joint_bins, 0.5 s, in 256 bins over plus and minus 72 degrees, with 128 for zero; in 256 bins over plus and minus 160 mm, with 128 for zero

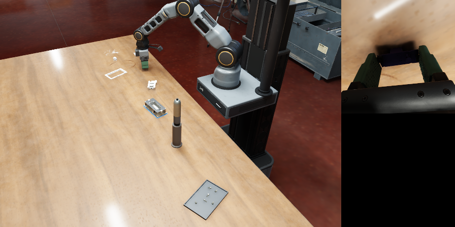R joints 52 43 89 -1 50 -34, 369 -403 32, -3 1 -100, 30 95 0, 66. Torso joints 405. Base. Camera 944 1159 934, -34 -71 -61, -90 43 0

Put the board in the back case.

127 123 128 128 133 129 172 128 128 128 128
